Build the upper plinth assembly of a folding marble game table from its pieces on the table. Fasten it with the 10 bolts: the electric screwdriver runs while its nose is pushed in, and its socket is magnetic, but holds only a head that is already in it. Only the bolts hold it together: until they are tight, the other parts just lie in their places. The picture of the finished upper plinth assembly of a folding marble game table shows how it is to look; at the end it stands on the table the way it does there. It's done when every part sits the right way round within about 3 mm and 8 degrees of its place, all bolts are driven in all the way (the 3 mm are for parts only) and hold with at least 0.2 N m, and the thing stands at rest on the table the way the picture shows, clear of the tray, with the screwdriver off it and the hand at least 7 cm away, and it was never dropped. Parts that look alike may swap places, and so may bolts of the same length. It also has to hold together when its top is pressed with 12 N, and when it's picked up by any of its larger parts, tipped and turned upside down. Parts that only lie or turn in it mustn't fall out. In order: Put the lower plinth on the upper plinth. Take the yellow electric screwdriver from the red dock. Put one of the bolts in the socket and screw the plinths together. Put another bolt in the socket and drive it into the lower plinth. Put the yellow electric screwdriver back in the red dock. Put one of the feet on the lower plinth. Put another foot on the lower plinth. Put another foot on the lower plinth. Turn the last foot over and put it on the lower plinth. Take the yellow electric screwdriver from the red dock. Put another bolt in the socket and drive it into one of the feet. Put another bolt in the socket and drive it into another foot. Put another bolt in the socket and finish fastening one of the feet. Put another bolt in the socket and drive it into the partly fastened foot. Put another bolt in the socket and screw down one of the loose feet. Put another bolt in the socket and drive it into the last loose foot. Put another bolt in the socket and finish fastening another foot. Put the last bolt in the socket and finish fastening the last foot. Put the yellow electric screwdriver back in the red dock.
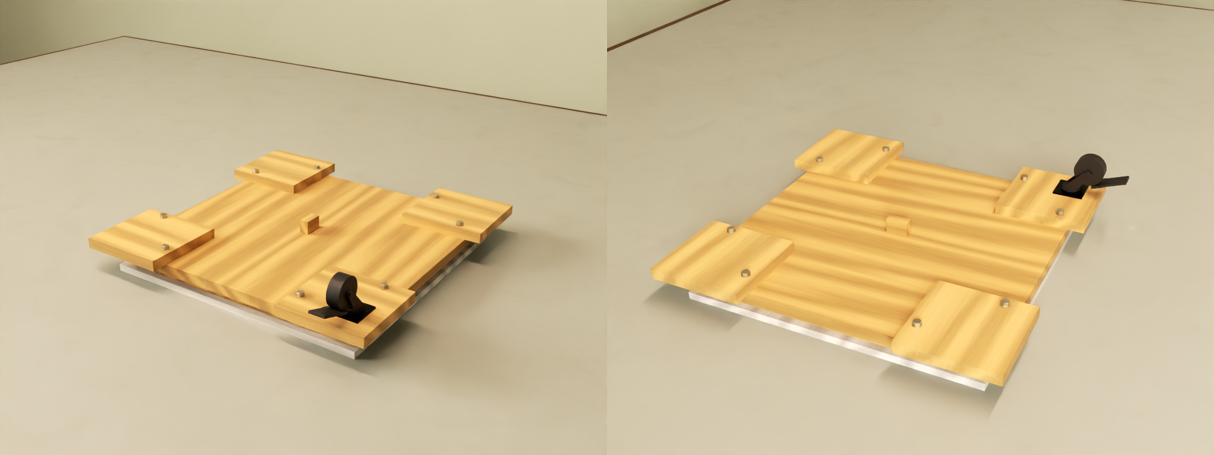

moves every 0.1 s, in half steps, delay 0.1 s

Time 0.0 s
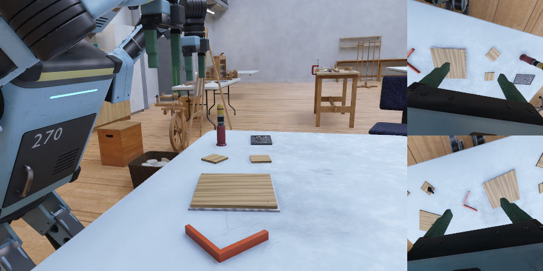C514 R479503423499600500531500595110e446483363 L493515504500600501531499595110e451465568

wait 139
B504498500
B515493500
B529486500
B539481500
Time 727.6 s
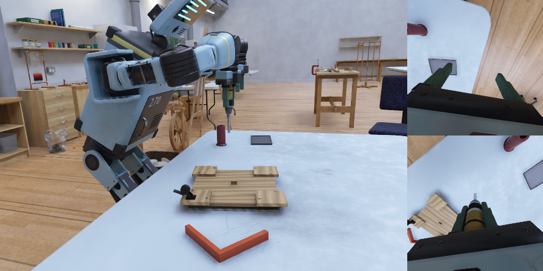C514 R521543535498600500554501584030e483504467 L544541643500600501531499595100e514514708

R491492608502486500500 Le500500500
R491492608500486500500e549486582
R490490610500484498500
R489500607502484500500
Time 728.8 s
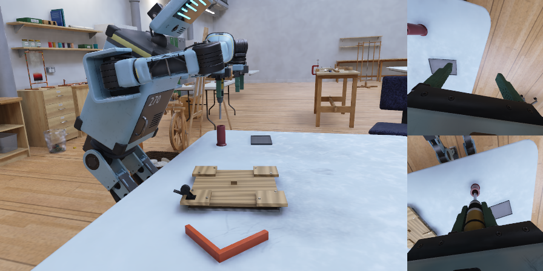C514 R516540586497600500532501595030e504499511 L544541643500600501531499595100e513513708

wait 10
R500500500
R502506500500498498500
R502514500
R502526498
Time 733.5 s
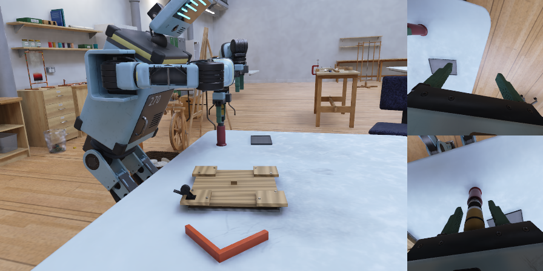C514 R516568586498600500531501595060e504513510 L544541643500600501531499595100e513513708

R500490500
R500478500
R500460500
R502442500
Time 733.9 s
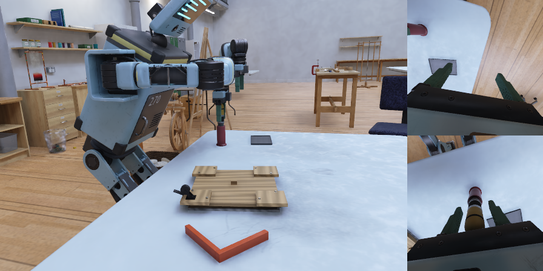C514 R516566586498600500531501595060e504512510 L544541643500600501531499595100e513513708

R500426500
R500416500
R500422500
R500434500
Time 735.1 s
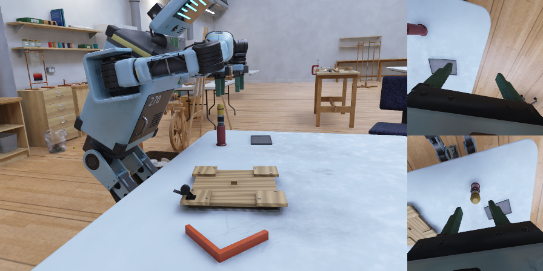C514 R516539586498600500531501595060e504498511 L544541643500600501531499595100e513513708

hold
hold
hold
hold
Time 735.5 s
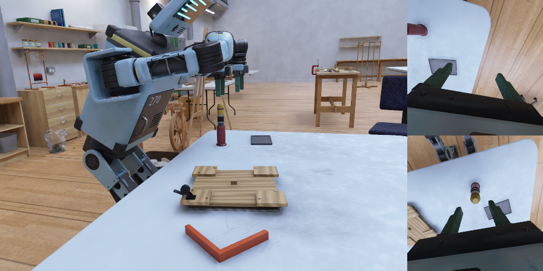C514 R516539586498600500531501595060e504498511 L544541643500600501531499595100e513513708

done
